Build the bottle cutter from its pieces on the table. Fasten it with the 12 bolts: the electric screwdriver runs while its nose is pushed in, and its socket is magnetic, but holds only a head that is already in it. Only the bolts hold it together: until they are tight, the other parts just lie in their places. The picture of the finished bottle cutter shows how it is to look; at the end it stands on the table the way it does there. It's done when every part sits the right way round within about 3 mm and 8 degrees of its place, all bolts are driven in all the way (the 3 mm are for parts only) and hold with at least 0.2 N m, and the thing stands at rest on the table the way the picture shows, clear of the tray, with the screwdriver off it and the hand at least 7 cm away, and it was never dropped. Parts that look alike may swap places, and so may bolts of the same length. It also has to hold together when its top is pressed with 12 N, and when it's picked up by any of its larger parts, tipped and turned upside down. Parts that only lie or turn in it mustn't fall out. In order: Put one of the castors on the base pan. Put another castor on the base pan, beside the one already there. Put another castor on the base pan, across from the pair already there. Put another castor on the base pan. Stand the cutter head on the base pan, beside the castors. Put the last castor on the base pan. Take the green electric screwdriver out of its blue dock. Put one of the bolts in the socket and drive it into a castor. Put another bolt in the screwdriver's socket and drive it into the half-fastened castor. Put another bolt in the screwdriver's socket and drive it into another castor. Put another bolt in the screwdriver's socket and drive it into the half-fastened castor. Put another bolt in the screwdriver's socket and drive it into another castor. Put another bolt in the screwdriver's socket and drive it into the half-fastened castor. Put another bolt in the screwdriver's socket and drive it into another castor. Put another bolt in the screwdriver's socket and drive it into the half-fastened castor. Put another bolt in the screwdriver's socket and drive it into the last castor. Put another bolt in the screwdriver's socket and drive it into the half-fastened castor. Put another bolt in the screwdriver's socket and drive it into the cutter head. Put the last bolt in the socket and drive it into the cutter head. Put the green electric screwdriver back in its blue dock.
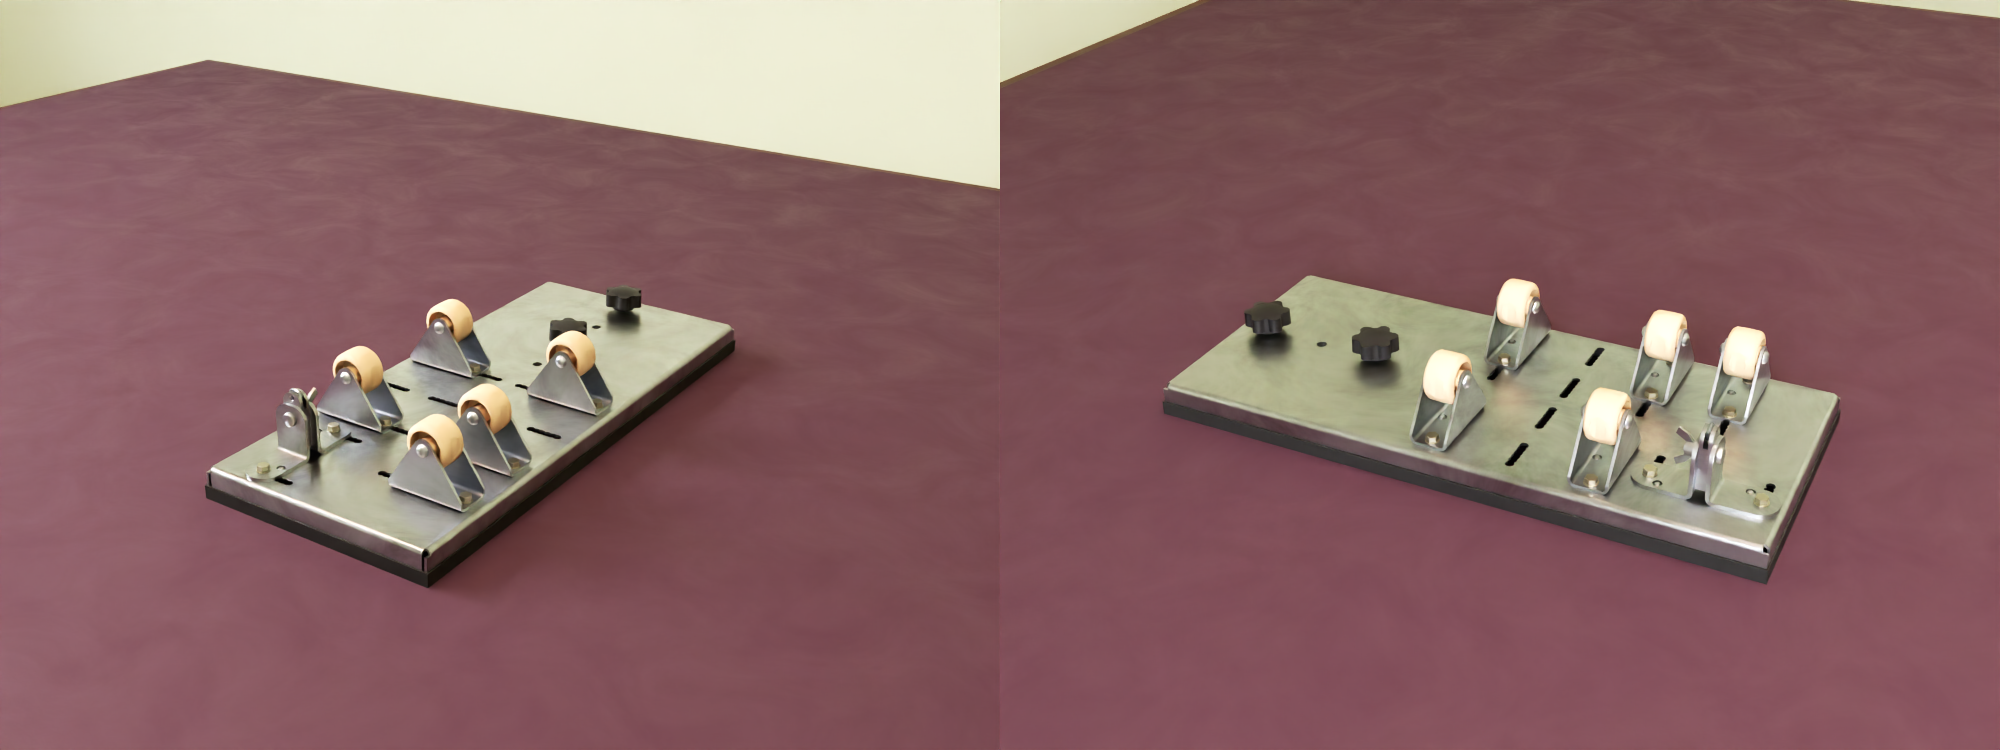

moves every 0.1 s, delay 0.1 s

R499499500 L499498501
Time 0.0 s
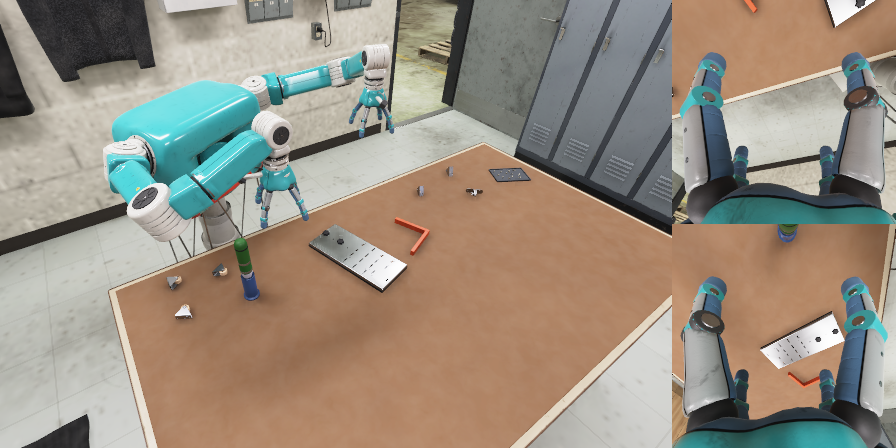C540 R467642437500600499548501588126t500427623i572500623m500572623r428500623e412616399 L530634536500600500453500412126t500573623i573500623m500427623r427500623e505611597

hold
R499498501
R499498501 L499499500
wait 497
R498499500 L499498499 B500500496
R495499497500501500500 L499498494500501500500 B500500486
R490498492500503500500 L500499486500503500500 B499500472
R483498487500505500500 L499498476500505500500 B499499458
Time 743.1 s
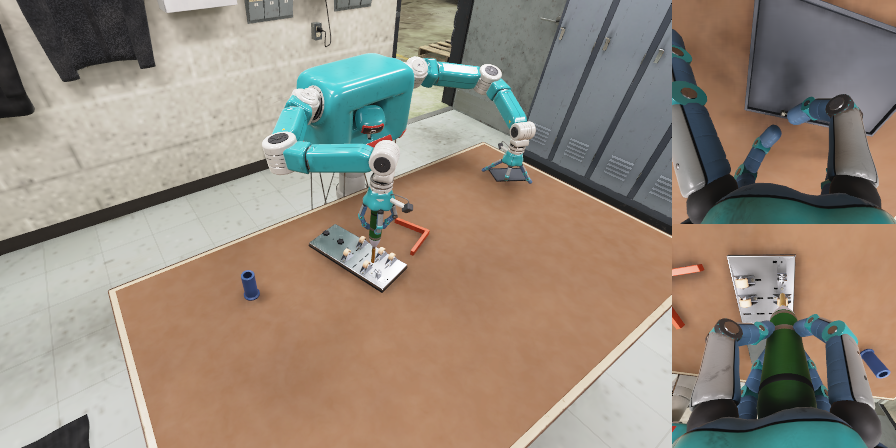C540 R529666448496600499400496494028t500479621i522500622m500520623r481500622e465625475 L681716584500600500545500589014t500514611i596500608m500487611r408500612e658635647

Ri457502462m501456461r541502463 L500504503
Ri457502462m501456461r541502463 L500501503500500500500
Ri457502462m501456461r541502463 L501499504
Ri457502462m501456461r541502463 L502498505
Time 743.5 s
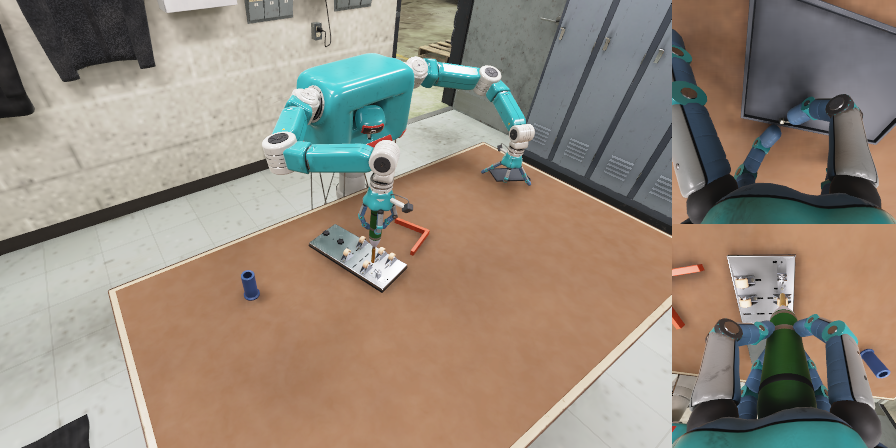C540 R529666448496600499400496494028t500479621i522500622m500520623r481500622e465625475 L681718584500600500545500589014t500514611i596500608m500486611r408500612e658636647

Ri457502462m501456461r541502463 L502498506
Ri457502462m501456461r541502463 L502499506
Ri457502462m501456461r541502463 L503499508m500504498
Ri457502462m501456461r541502463 L503499509m500506497
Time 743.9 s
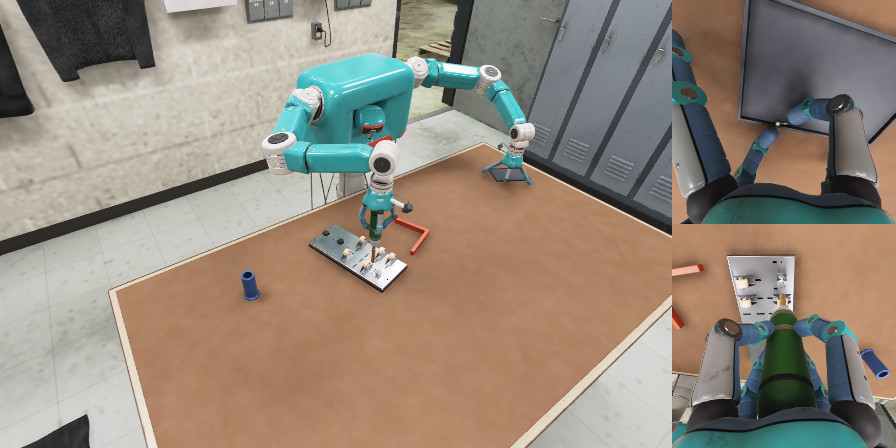C540 R529666448496600499400496494028t500479621i522500622m500520623r481500622e465625475 L682718585500600499545501589018t500514611i596500608m500482613r408500612e658636648

Ri457502462m501456461r541502463 L503499510m500508496
Ri457502462m501456461r541502463 L503500511m500511494
Ri457502462m501456461r541502463 L504501512m500513493
Ri457502462m501456461r541502463 L504501513m500515492
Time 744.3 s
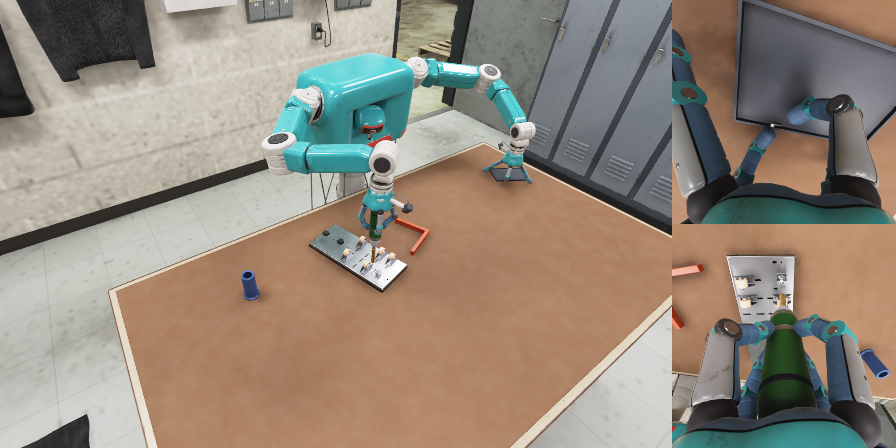C540 R529666448496600499400496494028t500479621i522500622m500520623r481500622e465625475 L683718587500600499545501589023t500514611i596500608m500478615r408500612e658635649

Ri457502462m501456461r541502463 L504500513m500517490
Ri457502462m501456461r541502463 L504499512m500518489
Ri457502462m501456461r541502463 L503496510m500519488
Ri457502462m501456461r541502463 L501493507501503500500m500510493
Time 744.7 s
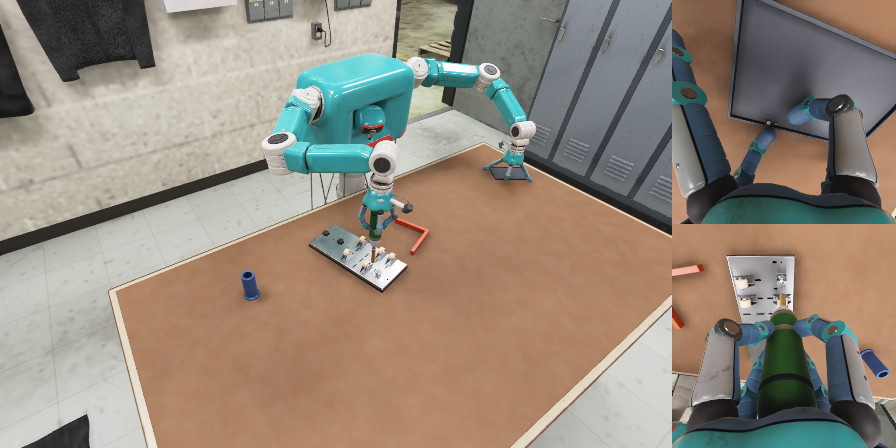C540 R529666448496600499400496494028t500479621i522500622m500520623r481500622e465625475 L685718590500600499545501589021t500514611i596500608m500479614r408500612e658635651

Ri457502462m501456461r541503463 L500492503501514500500t500498499i499500501r497500497
Ri457502462m501456461r541503463 L498492497500525500500t500495497i495500504m500502500r499500499
Ri457502462m501456461r541503463 L498494496500532500500t500493496m500504499r502500502
Ri457502462m501456461r541503463 L498494497500535500500i495500504r504500503
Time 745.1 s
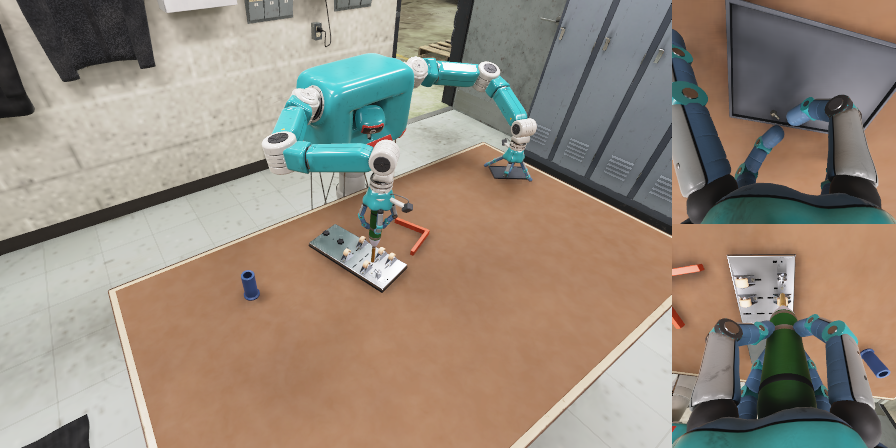C540 R529666448496600499400496494028t500479621i522500622m500520623r481500622e465625475 L685716591500600500562500579008t500512610i595500609m500490607r408500613e658634652

Ri457502462m501456461r541503463 L498494498499536500500t500502503i500500501m500496504r501500500
Ri457502462m501456461r541503463 L498494498499534500500i504500496r493500494
Ri457502462m501456461r541503463 L498496498500528500500t500504503m500495504r493500494
Ri457502462m501456461r541503463 L498496499500522500500i503500497r493500495
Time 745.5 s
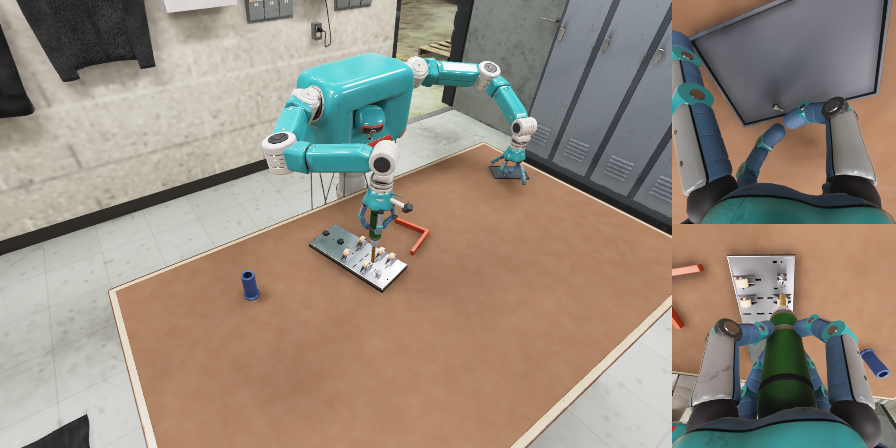C540 R529666448496600499400496494028t500479621i522500622m500520623r481500622e465625475 L684714589500600500593501538006t500510610i593500611m500490610r410500614e658633651

Ri457502462m501456461r541503463 L499497500500514500500i502500498
Ri457502462m501456461r541503463 L499497500500508499500i502500498
Ri457502462m501456461r541503463
Ri457502462m501456461r541503463 Li502500498r499500499
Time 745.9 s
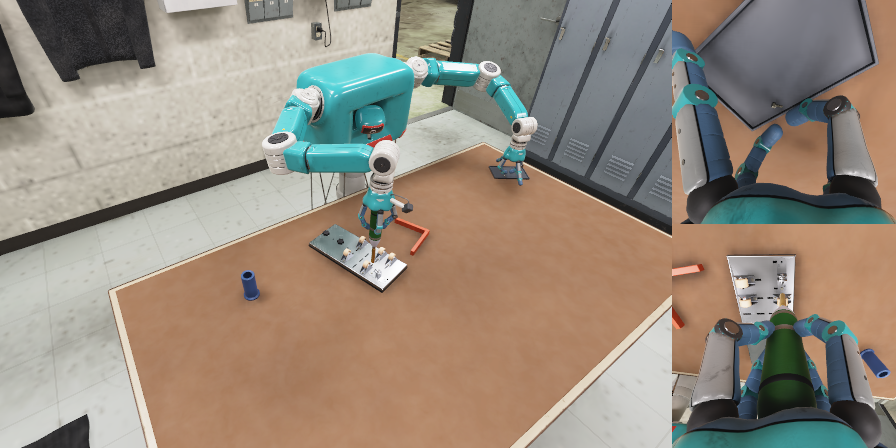C540 R529666448496600499400496494028t500479621i522500622m500520623r481500622e465625475 L684713588500600500599500515010t500512611i592500612m500488611r405500609e658633651

Ri457502462m501456461r541503463 Li502500498
Ri457503462m501456460r541503463 Li502500498r498500498
Ri457503462m501456460r541503463
Ri457503462m501456461r541503463
Ri457503462m501456461r541503463
Ri457503462m501456460r541503463
Ri457503462m501456460r541503463
Ri457503462m501456460r541503463
Ri457503462m501456461r541503463
Ri457503462m501456460r541503463
Ri457503462m501456460r541503463
Ri457503462m501456460r541503463
Ri457503462m501456460r541503463
Ri457503462m501456460r541503463
Ri457503462m501456460r541503463
Ri457503462m501456460r541503463
Ri457503462m501456460r541503463
Ri457503462m501456460r541503463
Ri457503462m501456460r541503463
Ri457503462m501456460r541503463
Ri457503462m501456460r541503463
Ri457503462m501456460r541503463
Ri457503462m501456460r541503463
Ri457503462m501456460r541503463
Ri457503462m501456460r541503463
Ri457503462m501456460r541503463
Ri457503462m501456460r541503463
Ri457503462m501456460r541503462
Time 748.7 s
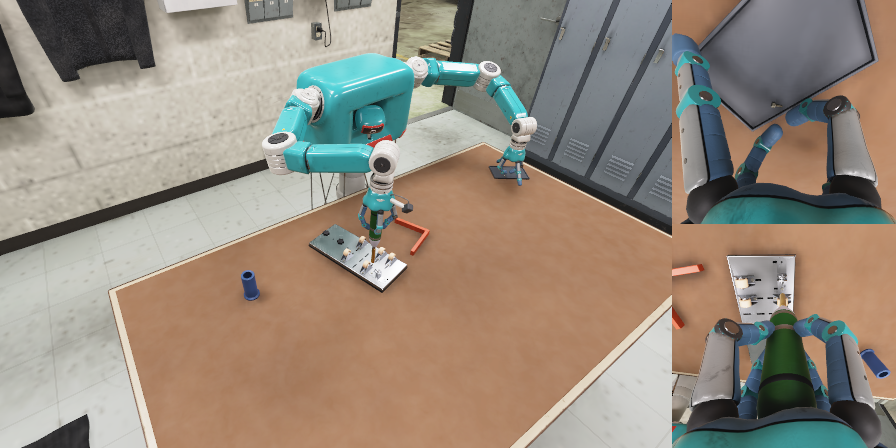C540 R529666448496600499400496494028t500479621i522500622m500520623r481500622e465625475 L684713588500600500599500514010t500512611i590500614m500488611r405500610e658633651

Ri457503462m501456460r541503462
Ri457503462m501456460r541503463
Ri457503462m501456460r541503463
Ri457503462m501456460r541503463
Ri457503462m501456460r541503462
Ri457503462m501456460r541503462
Ri457503462m501456460r541503463
Ri457503462m501456460r541503463
Ri457503462m501456460r541503463
Ri457503462m501456460r541503462
Ri457503462m501456460r541503462
Ri457503462m501456460r541503463
Ri457503462m501456460r541503463
Ri457503462m501456460r541503463
Ri457503462m501456460r541503462
Ri457503462m501456460r541503462
Ri457503462m501456460r541503462
Ri457503462m501456460r541503463
Ri457503462m501456460r541503463
Ri457503462m501456460r541503462
Ri457503462m501456460r541503462
Ri457503462m501456460r541503462
Ri457503462m501456460r541503462
Ri457503462m501456460r541503462
Ri457503462m501456460r541503462
Ri457503462m501456460r541503462
Ri457503462m501456460r541503462
Ri457503462m501456460r541503462
Ri457503462m501456460r541503462
Ri457503462m501456460r541503462
Ri457503462m501456460r541503462
Ri457503462m501456460r541503462
Ri457503462m501456460r541503462
Ri457503462m501456460r541503462
Ri457503462m501456460r541503462
Ri457503462m501456460r541503462
Ri457503462m501456460r541503462
Ri457503462m501456460r541503462
Ri457503462m501456460r541503462
Ri457503462m501456460r541503462
Ri457503462m501456460r541503462
Ri457503462m501456460r541503462
Ri457503462m501456460r541503462
Ri457503462m501456460r541503462
Ri457503462m501456460r541503462
Ri457503462m501456460r541503462
Ri457503462m501456460r541503462
Ri457503462m501456460r541503462
Ri457503462m501456460r541503462
Ri457503462m501456460r541503462
Ri457503462m501456460r541503462
Ri457503462m501456460r541503462
Ri457503462m501456460r541503462
Ri457503462m501456460r541503462
Ri457503462m501456460r541503462
Ri457503462m501456460r541503462
Ri457503462m501456460r541503462
Ri457503462m501456460r541503462
Ri457503462m501456460r541503462
Ri457503462m501456460r541503462
Ri457503462m501456460r541503462
Ri457503462r541503462
Ri457503462r541503462
Ri457503462r541503462
Ri457503462r541503462
Ri457503462r541503462
Ri457503462r541503463
Ri457503462r541503463
Ri457503462r541503462
Ri457503462r541503462
Ri457503462r541503462
Ri457503462r541503463
Ri457503462r541503463
Ri457503462r541503462
Ri457503462r541503462
Ri457503462r541503462
Ri457503462r541503462
Ri457503462r541503462
Ri457503462r541503462
Ri457503462r541503462
Ri457503462r541503462
Ri457503462r541503462 L499500502500501500500t500503500m500497500
Ri457503462r541503462 L498504504500506500500e500499500
Ri457503462r541503462 L498508505500509500500
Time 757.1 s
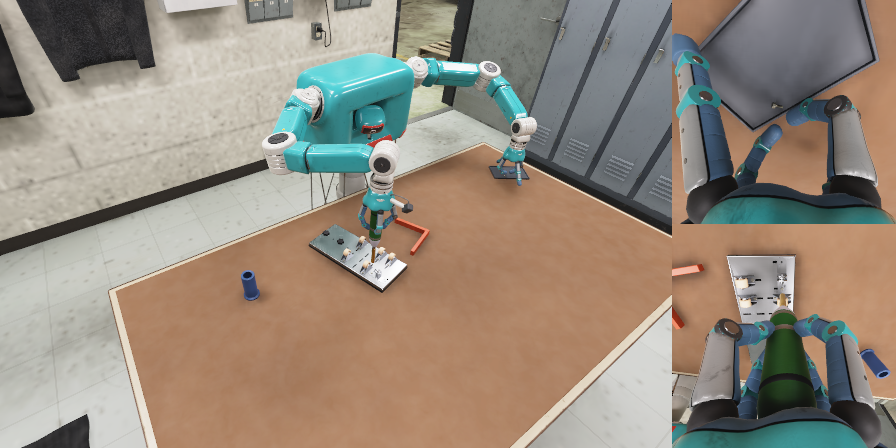C540 R529666448496600499400496494028t500479621i522500622m500520623r481500622e465625475 L684714589500600500599500513012t500513611i590500614m500487611r405500610e658633651

Ri457503462r541503462 L499508504500507500500
Ri457503462r541503462 L498509503500504500500
Ri457503462r541503462 L499507502
Ri457503462r541503462 L499505501
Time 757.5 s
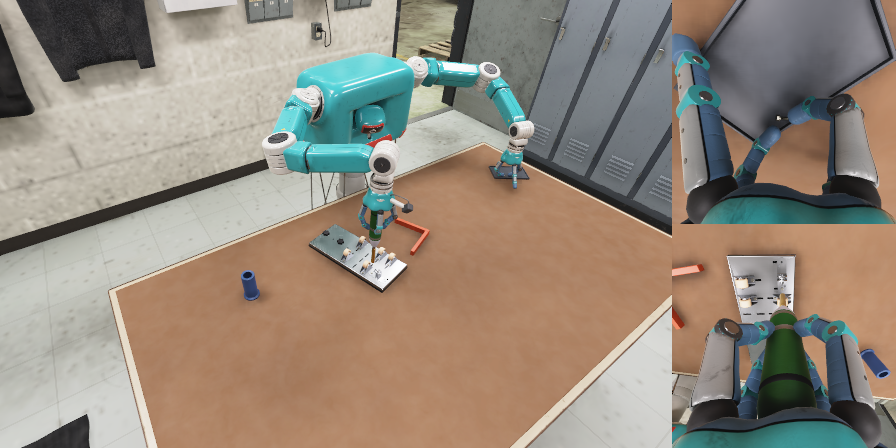C540 R529666448496600499400496494028t500479621i522500622m500520623r481500622e465624475 L683718590500600500600500503016t500515611i590500614m500486611r405500610e658634651

Ri457503462r541503462 L500503501i505500496
Ri457503462r541503462
Ri457503462r541503462 L500501501i504500496
Ri457503462r541503462 Lt500496501i504500496m500504501
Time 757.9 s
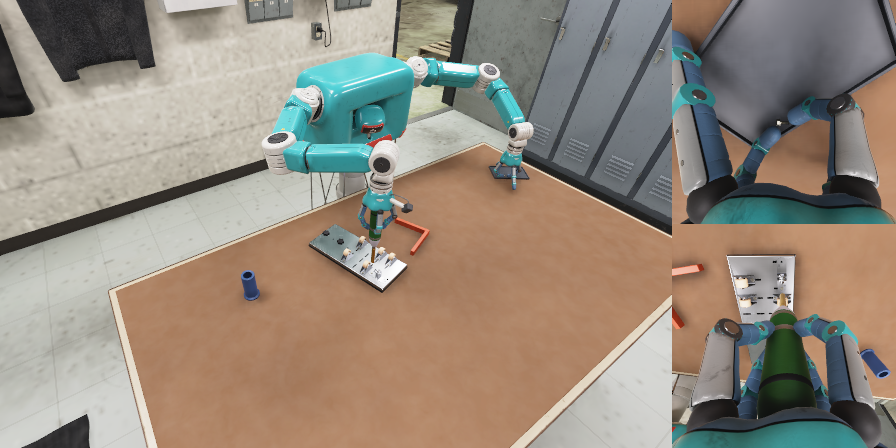C540 R529666448496600499400496494028t500479621i522500622m500520623r481500622e465624475 L683719590500600500600500503015t500514610i594500611m500486610r405500610e658635651

Ri457503462r541503462 Li502500498
Ri457503462r541503462
Ri457503462r541503462 Lt500496501m500504501
Ri457503462r541503462 Lt500496501m500504501
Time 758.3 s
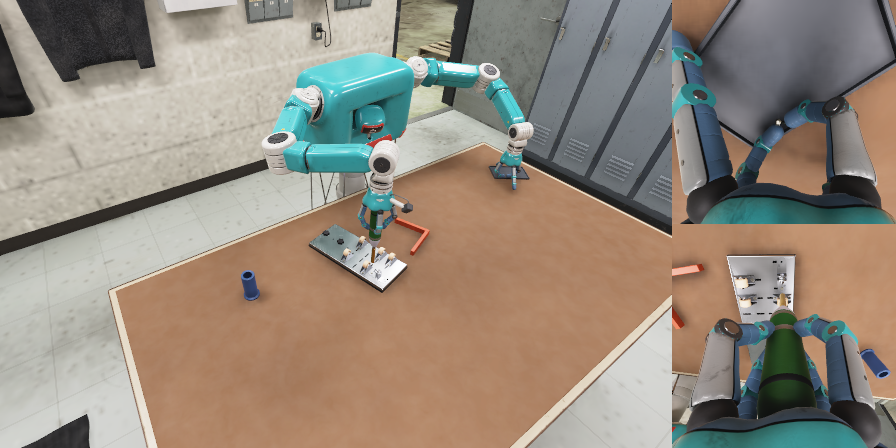C540 R529666448496600499400496494028t500479621i522500622m500520623r481500622e465624475 L683719590500600500600500503007t500510610i594500611m500490610r405500610e658635651

Ri457503462r541503462 Lt500496501m500504501
Ri457503462r541503462 Lt500496501m500504501
Ri457503462r541503462 Lt500500501m500500501
Ri457503462r541503462 Lt500499499i502500498m500503498r499500499
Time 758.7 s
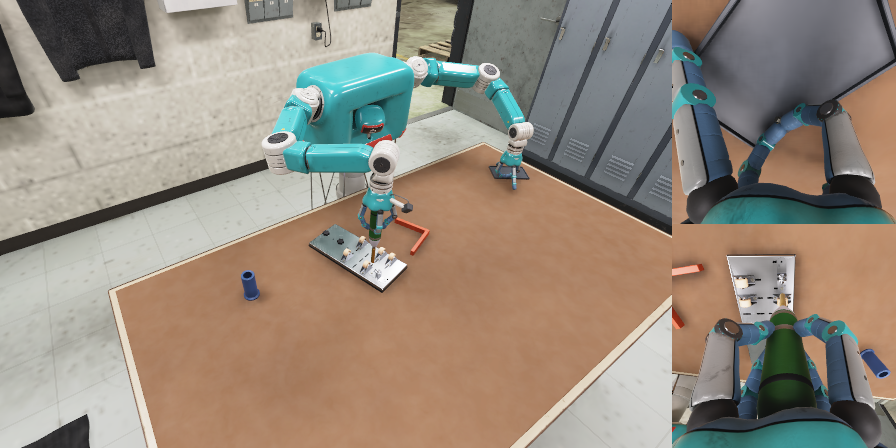C540 R529666448496600499400496494028t500479621i522500622m500520623r481500622e465624475 L683719590500600500600500503000t500505611i594500611m500494611r405500610e658635651

Ri457503462r541503462 Lt500498497i499500500m500505496r501500501
Ri457503462r541503462 Lt500497498i498500501r503500502
Ri457503462r541503462 Li498500501r503500502
Ri457503462r541503462 Lr503500502
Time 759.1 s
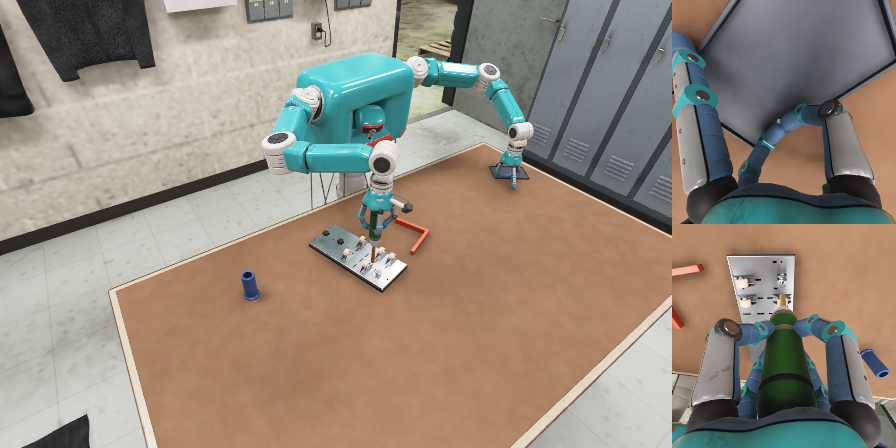C540 R529666448496600499400496494028t500479621i522500622m500520623r481500622e465624475 L683719590500600500600500503000t500506610i592500612m500494610r408500612e658635651

Ri457503462r541503462 Lt500496498i498500502m500506497r505500504
Ri457503462r541503462 L499500501i497500502m500507496r505500504
Ri457503462r541503462 L499497501t500495497i496500503m500508495r506500504
Ri457503462r541503462 L499493501
Ri457503462r541503462 L500487500t500494496i495500504m500509494r506500504
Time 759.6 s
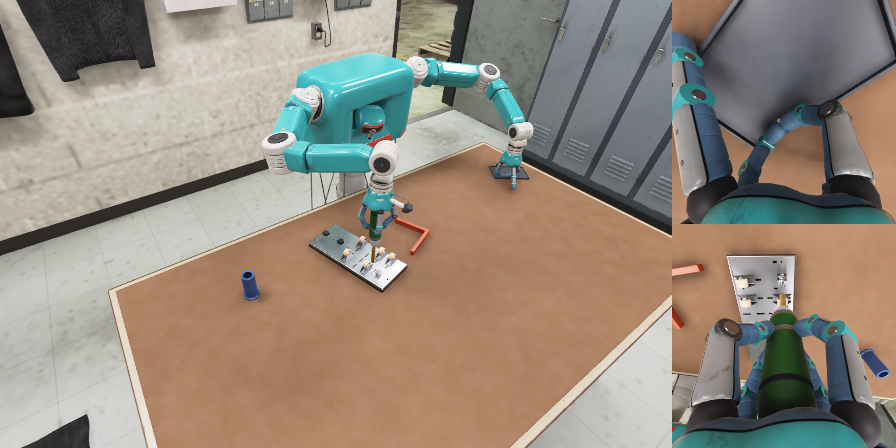C540 R529666448496600499400496494028t500479621i522500622m500520623r481500622e465624475 L683719590500600500600500503000t500505611i591500613m500494611r411500615e658635651

Ri457503462r541503462 L500484500i494500504m500509493r506500503
Ri457503462r541503462 L499485501r506500503
Ri457503462r541503462 L499488501r505500503
Ri457503462r541503462 L500492501i497500502r506500503
